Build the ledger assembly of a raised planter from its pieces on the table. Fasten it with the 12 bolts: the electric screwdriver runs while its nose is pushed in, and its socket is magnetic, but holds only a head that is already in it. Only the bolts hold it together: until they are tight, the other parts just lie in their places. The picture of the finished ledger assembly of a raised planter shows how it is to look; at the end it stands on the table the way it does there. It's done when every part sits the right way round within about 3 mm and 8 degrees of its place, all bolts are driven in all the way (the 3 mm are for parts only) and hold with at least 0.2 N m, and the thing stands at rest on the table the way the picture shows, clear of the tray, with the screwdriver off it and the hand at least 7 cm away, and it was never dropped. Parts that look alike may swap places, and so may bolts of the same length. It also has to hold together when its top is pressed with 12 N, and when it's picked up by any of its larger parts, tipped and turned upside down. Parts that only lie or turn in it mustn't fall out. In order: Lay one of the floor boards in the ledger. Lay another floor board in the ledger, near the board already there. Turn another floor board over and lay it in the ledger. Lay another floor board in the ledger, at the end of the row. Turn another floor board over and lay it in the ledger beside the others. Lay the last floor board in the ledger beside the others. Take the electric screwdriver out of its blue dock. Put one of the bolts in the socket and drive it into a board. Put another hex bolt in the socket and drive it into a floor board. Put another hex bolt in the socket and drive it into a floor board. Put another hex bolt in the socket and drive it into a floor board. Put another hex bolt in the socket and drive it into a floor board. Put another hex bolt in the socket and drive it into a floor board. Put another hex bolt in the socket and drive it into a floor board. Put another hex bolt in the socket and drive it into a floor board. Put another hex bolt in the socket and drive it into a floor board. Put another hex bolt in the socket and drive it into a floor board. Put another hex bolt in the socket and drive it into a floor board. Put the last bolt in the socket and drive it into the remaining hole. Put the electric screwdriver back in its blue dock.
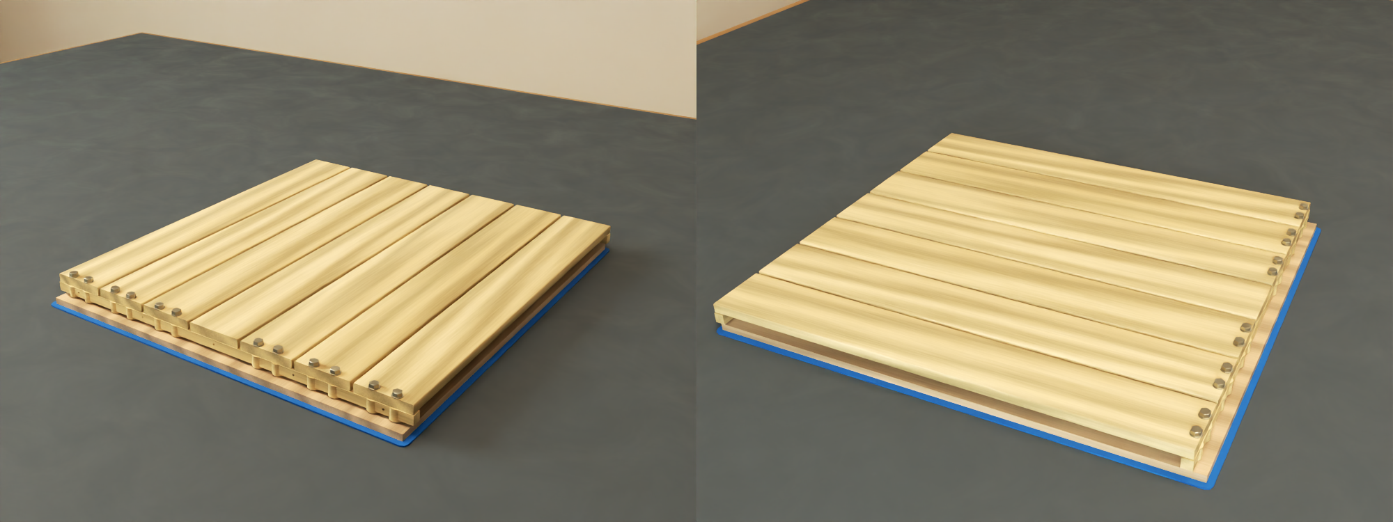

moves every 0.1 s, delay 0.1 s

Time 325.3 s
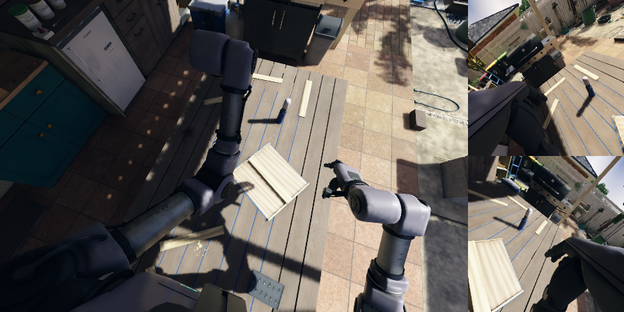C569 R583650282499600500532500595096t515488623i526605624m505606625r484606622l460602603e591639189 L498611351500600500467500405096t515512623i526395624m505394625r484394622l460398603e485619273 E520569

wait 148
R499500500
R497500501501500502500
R493500502502499505500
R488500503503499507500
R483499505505499510500
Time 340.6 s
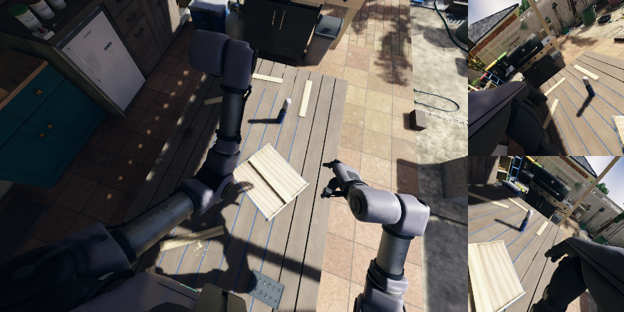C569 R582650283496600501532500595096t515488623i526605624m505606625r484606622l460602603e591639188 L498611351500600500467500405096t515512623i526395624m505394625r484394622l460398603e485619273 E520569

R478498506507499514500
R475496506507499518500
R471492506508500522500
R470488506509501525500
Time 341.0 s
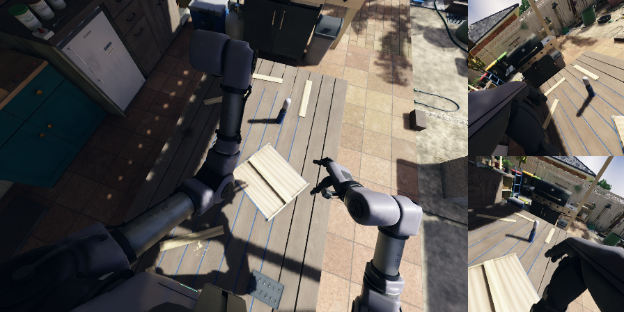C569 R571649285475596510530498595096t515488623i526605624m505606625r484606622l460602603e589640187 L498611351500600500467500405096t515512623i526395624m505394625r484394622l460398603e485619273 E520569

R469484506509502529500
R470478506509504533500
R474472506509506537500
R482466505508508541500
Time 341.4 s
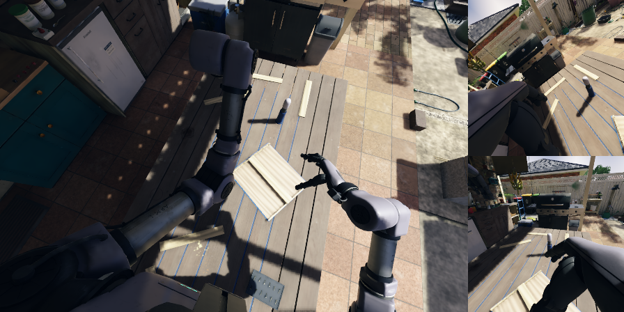C569 R557641289438576523534500594096t515488623i526605624m505606625r484606622l460602603e587641183 L498611351500600500467500405096t515512623i526395624m505394625r484394622l460398603e485619273 E520569

R491461505507510545500
R504461505506512548500
R518461505505514551500
R533465505502516554500
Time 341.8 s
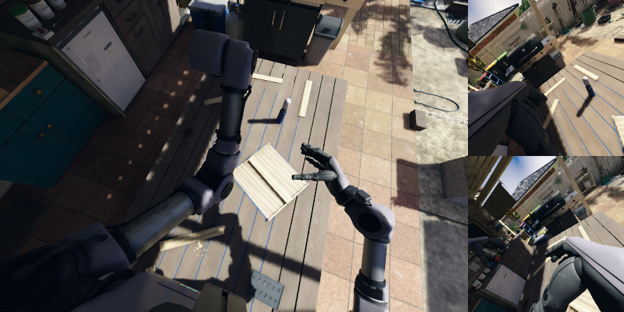C569 R552622291410520539543517589096t515488623i526605624m505606625r484606622l460602603e584642177 L498611351500600500467500405096t515512623i526395624m505394625r484394622l460398603e485619273 E520569

R549471506501518556500
R565478505501521558500
R578484503503523561500
R586489500505524563500
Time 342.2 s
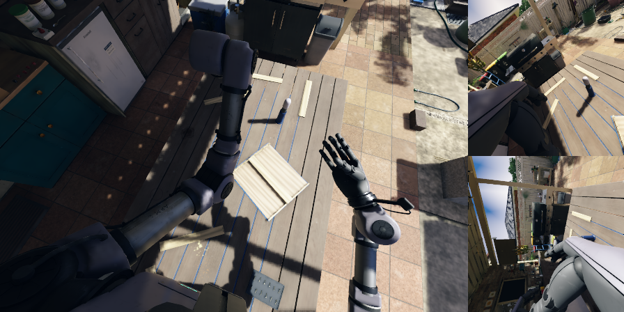C569 R574606295438451561536552578096t515488623i526605624m505606625r484606622l460602603e581643171 L498611351500600500467500405096t515512623i526395624m505394625r484394622l460398603e485619273 E520569

R587496498507524563500
R585503495509524564500
R574513492510521562500
R564522491512520563500
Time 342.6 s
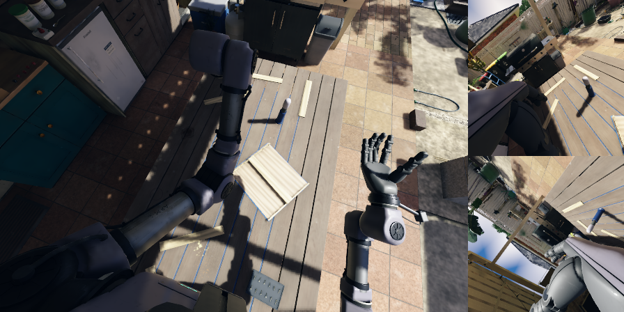C569 R619604294535428560499564577096t515488623i526605624m505606625r484606622l460602603e577646176 L498611351500600500468500405096t515512623i526395624m505394625r484394622l460398603e485619273 E520569

R552529492514519563500
R536536495514517561500
R522540498513516559500
R510542502512515559500
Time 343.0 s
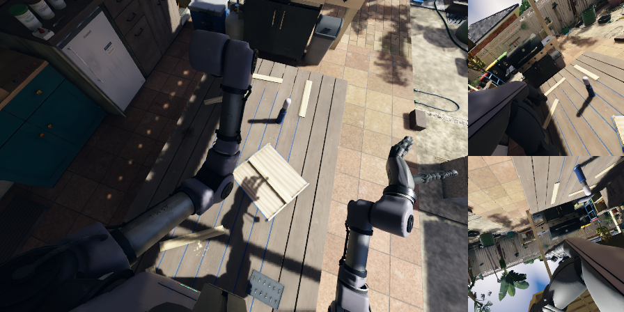C569 R640618291589475537474538589096t515488623i526605624m505606625r484606622l460602603e576647183 L498611351500600500468500405096t515512623i526395624m505394625r484394622l460398603e485619273 E520569

R500541506511514558500
R492537507509513553500
R488530507506512547500
R486524507504511544500
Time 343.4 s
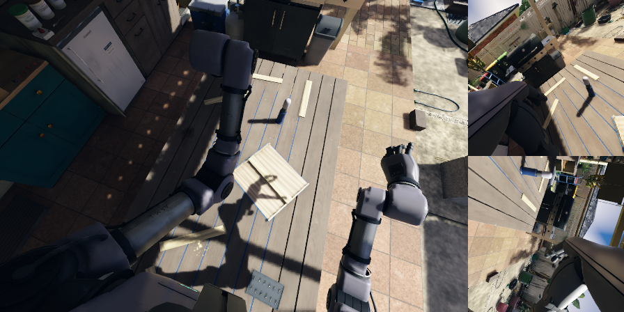C569 R641639292585549519477501597096t515488623i526605624m505606625r484606622l460602603e578646193 L498611351500600500468500405096t515512623i526395624m505394625r484394622l460398603e485619273 E520569

R485518505503511539500
R484512503501510534500
R483509502499509531500
R484505501498508527500
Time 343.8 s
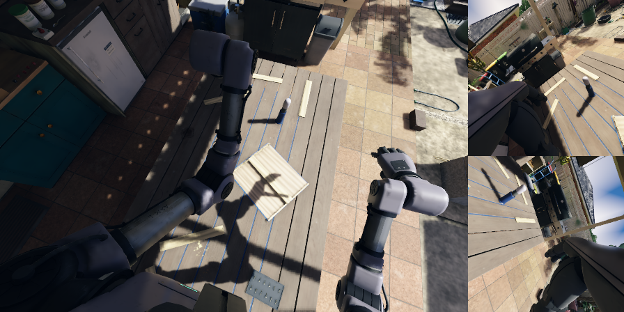C569 R632649294544589510497490599096t515488623i526605624m505606625r484606622l460602603e584642198 L498611350500600500467500405096t515512623i526395624m505394625r484394622l460398603e485619273 E520569

R486503500497507522500
R488501500497506518500
R490500500498505515500
R492500499498503511500
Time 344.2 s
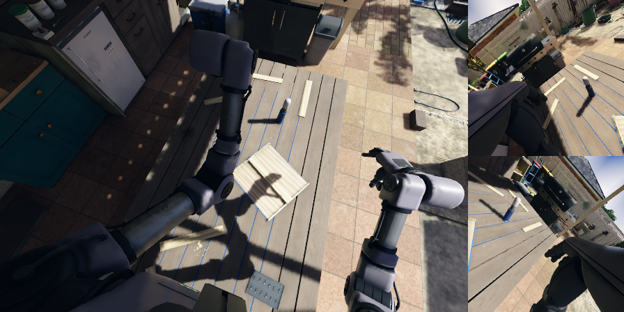C569 R624651294509600503512496599096t515488623i526605624m505606625r484606622l460602603e589638201 L498611351500600500468500405096t515512623i526395624m505394625r484394622l460398603e485619273 E520569

R495500499498502507500
R498499500499502504500
hold
hold
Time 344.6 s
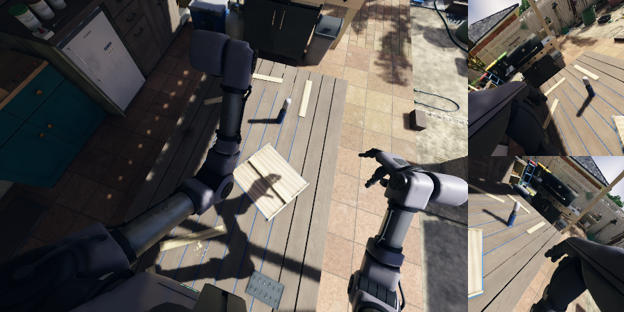C569 R622651293500600500515500599096t515488623i526605624m505606625r484606622l460602603e590638202 L498611351500600500468500405096t515512623i526395624m505394625r484394622l460398603e485619273 E520569

hold
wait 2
L494504500
L481513501500502500500
L469522502500503500500
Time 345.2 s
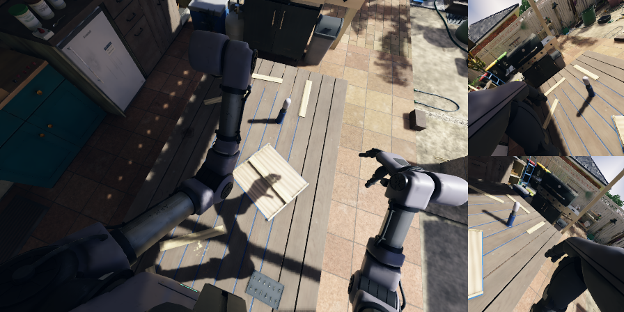C569 R622651293499600500516500599096t515488623i526605624m505606625r484606622l460602603e590638202 L497612351500600500468500405096t515512623i526395624m505394625r484394622l460398603e484620273 E520569

L463526503500503500500
L462527504500503500500
L460527504500503500500
R499500500 L459527503500503500500
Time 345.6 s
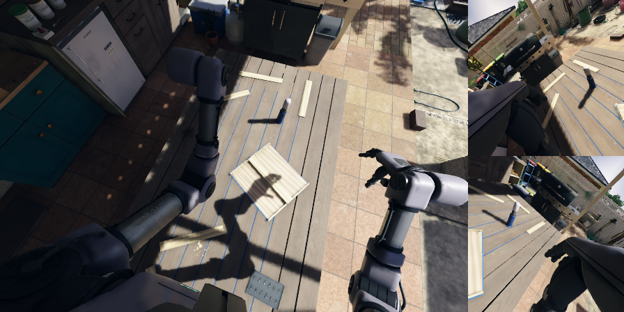C569 R622651293499600500516500599096t515488623i526605624m505606625r484606622l460602603e591638202 L482622352500600500463500407096t515512623i526395624m505394625r484394622l460398603e469630274 E520569

L460526503500504500500
L459526504500504500500
L458526504500503500500
L459527504500503499500
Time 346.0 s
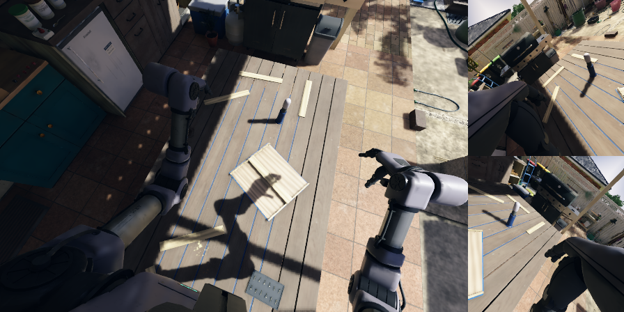C569 R622651293499600500516500599096t515488623i526605624m505606625r484606622l460602603e590638202 L464634353499600500458500409096t515512623i526395624m505394625r484394622l460398603e444638272 E520569

L459528504500503499500
L462526504500503500500
L466523503500503500500
L475517502
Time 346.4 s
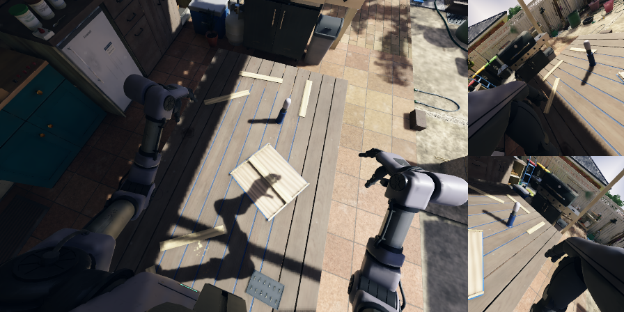C569 R622651293499600500516500599096t515488623i526605624m505606625r484606622l460602603e590638202 L446646355500600499453499412096t515512623i526395624m505394625r484394622l460398603e418639267 E520569

L488508501
hold
hold
hold
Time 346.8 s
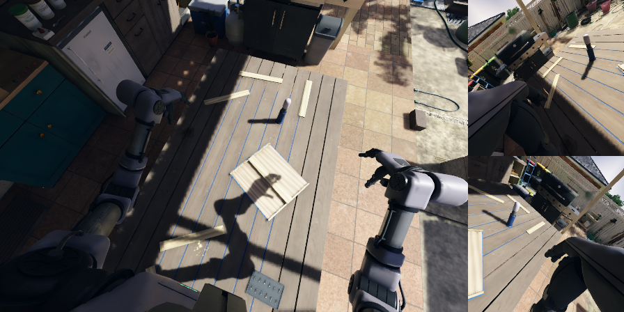C569 R622651293499600500516500599096t515488623i526605624m505606625r484606622l460602603e590638202 L440650355500600500452500412096t515512623i526395624m505394625r484394622l460398603e408638265 E520569

hold
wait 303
R500503500 L500502500
R500509500e500509500 L500509500e499509500
R500517500e501518500 L500518500e499518500
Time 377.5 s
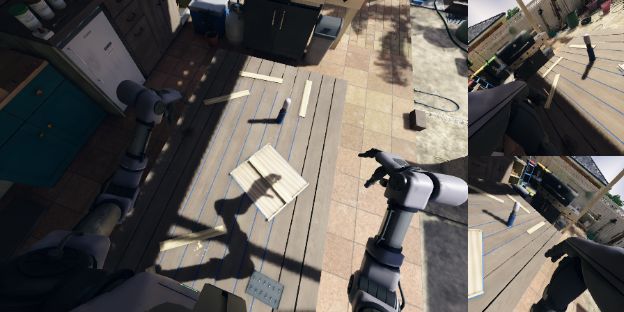C569 R622652293499600500516500599096t515488623i526605624m505606625r484606622l460602603e590638202 L440651355500600500452500412096t515512623i526395624m505394625r484394622l460398603e409638264 E520569

R500523500e501524500 L500523500e499525501
R500526500e501527500 L500525500e499527501
R500527500e501529500 L500527500e499529501
R500526500e502529501 L500526500e498529501
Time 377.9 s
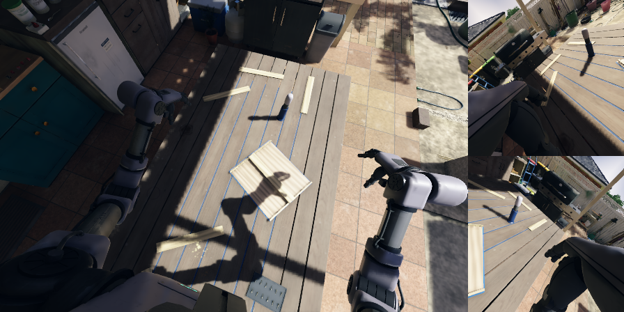C569 R621652293499600500517500599096t515488623i526605624m505606625r484606622l460602603e588636202 L440651358500600500451500413096t515512623i526395624m505394625r484394622l460398603e407636268 E520569

R500520500e503525501 L500520500e498525502
R500513500e503518501 L500513500e498519503
hold
hold
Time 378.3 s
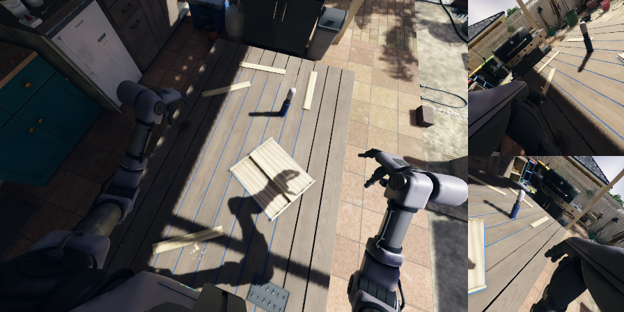C569 R624650295499600500517500599096t515488623i526605624m505606625r484606622l460602603e591636204 L443650360500600500451500413096t515512623i526395624m505394625r484394622l460398603e410636269 E520569

hold
hold
hold
hold
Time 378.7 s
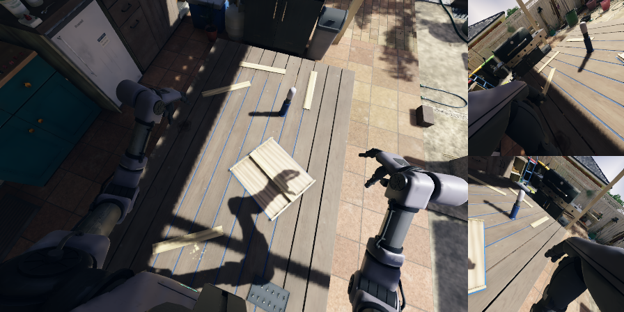C569 R624649295499600500517500599096t515488623i526605624m505606625r484606622l460602603e591636204 L443649360500600500451500413096t515512623i526395624m505394625r484394622l460398603e410636269 E520569

B497497502
B491488508
B483478515
B476468521
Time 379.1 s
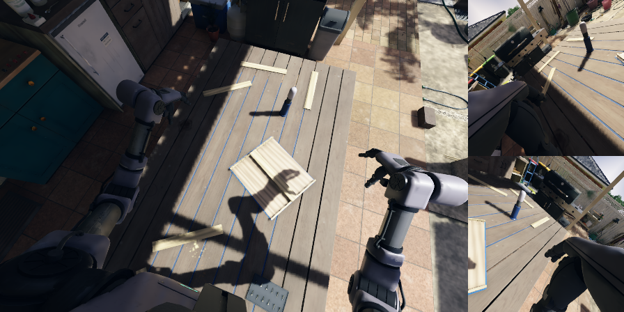C569 R622652291499600500516500599096t515488623i526605624m505606625r484606622l460602603e590639201 L440652354500600500452500412096t515512623i526395624m505394625r484394622l460398603e408639264 E520569

B471460526
B467455530
B464452532
B463450533
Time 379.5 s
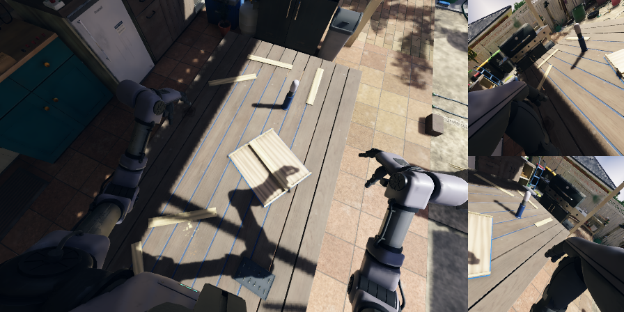C569 R621655293499600500515500599096t515488623i526605624m505606625r484606622l460602603e588642203 L439655354500600500452500412096t515512623i526395624m505394625r484394622l460398603e407642267 E520569

B464451532
B467454531
B472461526
B477469521
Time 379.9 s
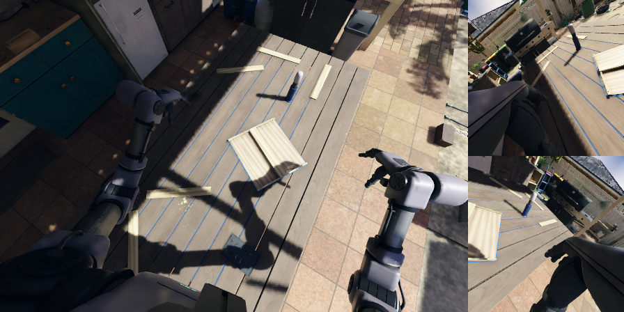C570 R625650295499600500515500599096t515488623i526605624m505606625r484606622l460602603e594637204 L442650355500600500453500412096t515512623i526395624m505394625r484394622l460398603e412637264 E520569

B484479514
B492489508
hold
hold
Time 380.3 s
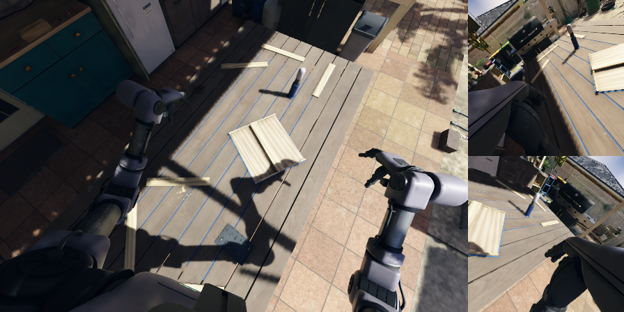C569 R623649295499600500516500599096t515488623i526605624m505606625r484606622l460602603e591636205 L441649358500600500452500412096t515512623i526395624m505394625r484394622l460398603e409636268 E520569

hold
hold
hold
hold
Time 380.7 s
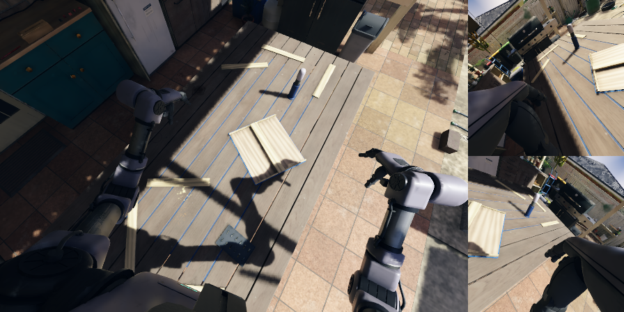C569 R620651291499600500517500599096t515488623i526605624m505606625r484606622l460602603e587637201 L438650356500600500451500413096t515512623i526395624m505394625r484394622l460398603e406637266 E520569

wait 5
Lm500507500r500502500
Lm500533494r502520501l502508504
Lm500556473r504552487l508536505
Li500501500m500552456r505563457l512560485
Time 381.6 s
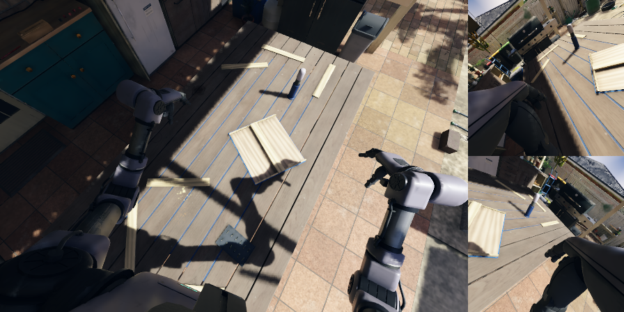C568 R623649295499600500516500599096t515488623i526605624m505606625r484606622l460602603e591636204 L441649358500600500452500413093t515512623i526395624m505414623r485405623l461402605e409636268 E520569

Lm500530460r503544447l511555458
Lm500509477r501516458l505529454
Lm500503491l501506472
Lm500501494l500499490
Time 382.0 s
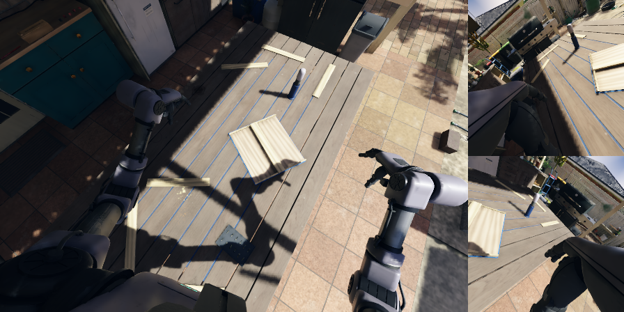C568 R623649295499600500516500599096t515488623i526605624m505606625r484606622l460602603e591636204 L441649358500600500452500413071t515512623i526396624m505456579r489460569l473464566e409636268 E520569

Lt500499500i500502501m500500496r500500498l500499495
Lt500496501i499508501l500499497
Lt500493501i499512501
Lt500491501i499513500
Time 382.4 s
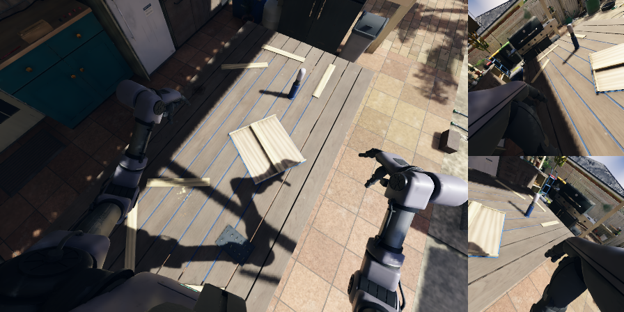C568 R623649295499600500516500599096t515488623i526605624m505606625r484606622l460602603e591636204 L441649358500600500452500413064t515509624i525404626m505457574r489460566l473462560e409636268 E520569

Lt500489500i499511495
Lt500489498i499510491
Lt500489493i499510487
Lt500489488i500503493
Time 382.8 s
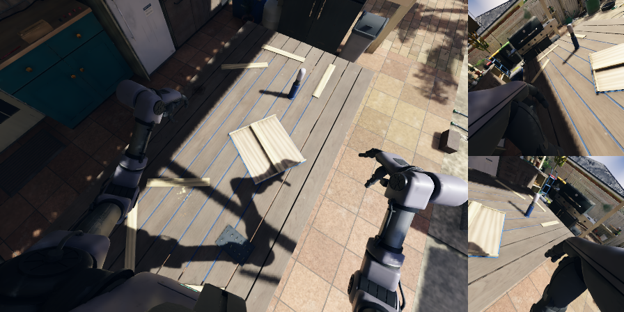C568 R623649295499600500516500599096t515488623i526605624m505606625r484606622l460602603e591636204 L441649358500600500452500413045t515496623i524417619m505457574r489460566l473462560e409636268 E520569

Lt500490486i500503493
Lt500494498i500503499m500500499
Lt500490501i499513494m500500497r500500498l500500498
Lt501484500i499518492r500500497
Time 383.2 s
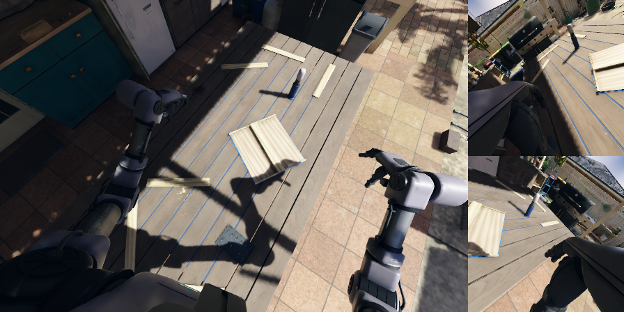C568 R623649295499600500516500599096t515488623i526605624m505606625r484606622l460602603e591636204 L441649358500600500452500413031t515485613i524422612m505457574r489460566l473462560e409636268 E520569

Li499513493m500500497r500500497l500500497
Lt500506495i501491502m500500502r500500502l500500501
Lt499512496
hold
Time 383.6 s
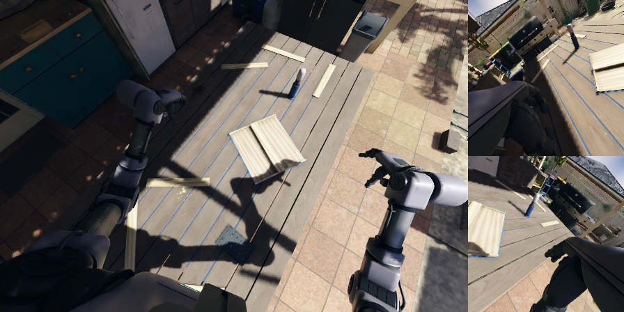C568 R623649295499600500516500599096t515488623i526605624m505606625r484606622l460602603e591636204 L441649358500600500452500413023t516480610i523427609m505457573r489460566l473462559e409636268 E520569

hold
hold
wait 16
L500501498500499500500
L498507486500496500500
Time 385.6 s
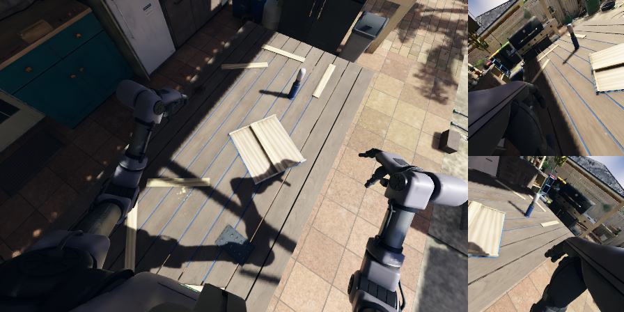C568 R623649295499600500516500599096t515488623i526605624m505606625r484606622l460602603e591636204 L441649358500600500452500413030t515485608i524423610m505457574r489460566l473462559e409636268 E520569

L495514473500492500500
L494520464500489500500
L493523459500488500500
L493524457500487500500
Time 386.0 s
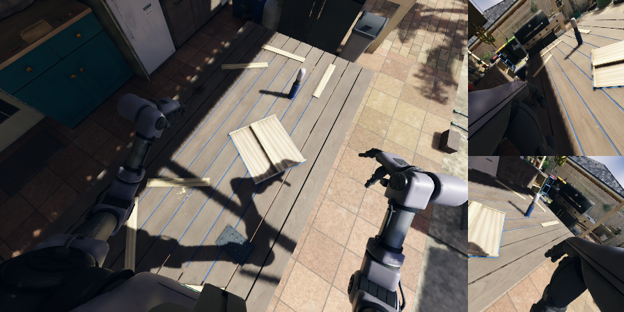C568 R623649295499600500516500599096t515488623i526605624m505606625r484606622l460602603e591636204 L439654348500600500461500408030t515485608i524423610m505457574r489460566l473462559e405640256 E520569

L492524456500487500500
L493523456500487500500
L493522457499487500500
L492521458499488500500
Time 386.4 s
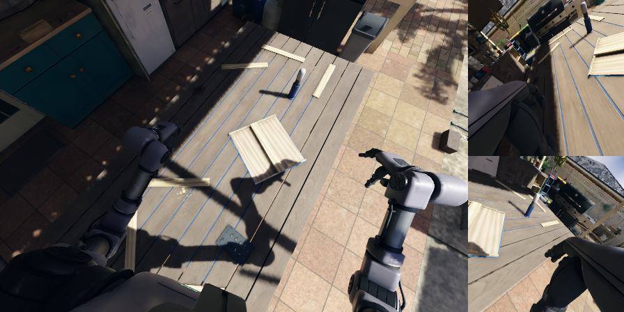C568 R623649295499600500516500599096t515488623i526605624m505606625r484606622l460602603e591636204 L436665326500600500483500401030t515485608i524423610m505457574r489460566l473462559e402644229 E520569

L491521457500487500500
L492521458500487500500
L493523458500488500500
L492526460500489500500
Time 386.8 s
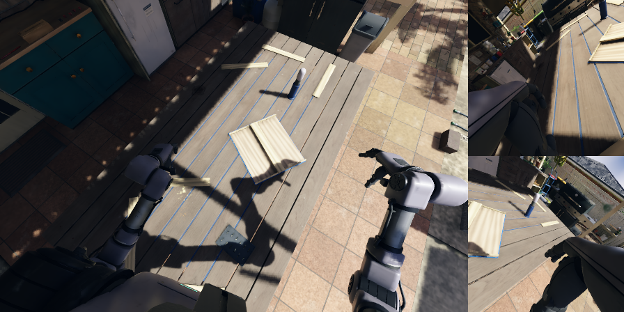C568 R623649295499600500516500599096t515488623i526605624m505606625r484606622l460602603e591636204 L433673310500600500500500400030t515485608i524423610m505457574r489460566l473462559e405644211 E520569

L492528465499490500500
L495532476499493500500
L498534486500496500500
L500533493
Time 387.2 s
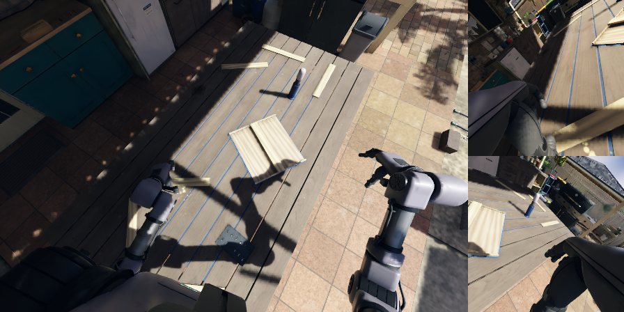C569 R623649295499600500516500599096t515488623i526605624m505606625r484606622l460602603e591636204 L430686295500600500515500401030t515485608i524423610m505457574r489460566l473462559e411641192 E520569

L500528498500499501500
L500516501
L500506501
hold
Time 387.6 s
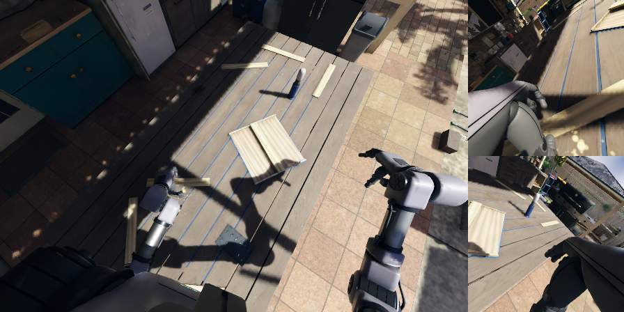C568 R623649295499600500516500599096t515488623i526605624m505606625r484606622l460602603e591636204 L430698294500600500517500401030t515485608i524423610m505457574r489460566l473462559e415641190 E520569

hold
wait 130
L500501500
L500508501
L500514502500499500500
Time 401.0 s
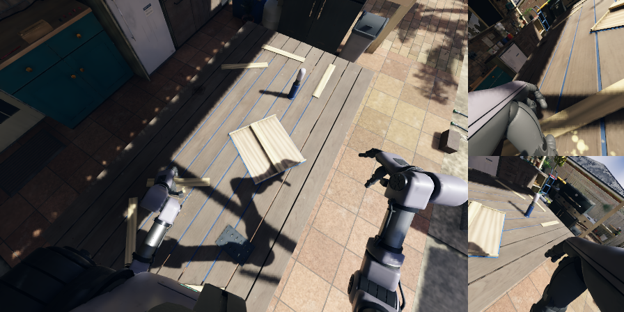C568 R623649295499600500516500599096t515488623i526605624m505606625r484606622l460602603e591636204 L430698293500600500517500401030t515485608i524423610m505457574r489460566l473462559e415641190 E520569

L500515502
L500512501
L499507500
hold
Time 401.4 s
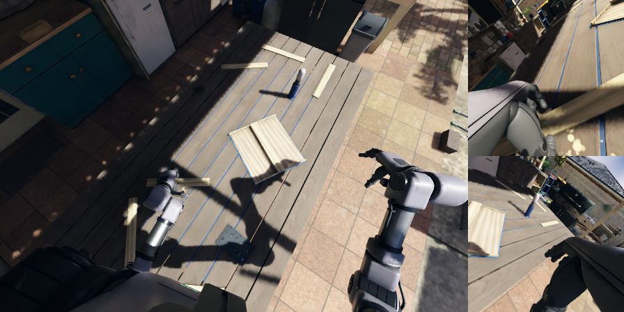C568 R623649295499600500516500599096t515488623i526605624m505606625r484606622l460602603e591636204 L430704294500600500518500402030t515485608i524423610m505457574r489460566l473462559e417642192 E520569

hold
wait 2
L501501500
L501504500
L501505500
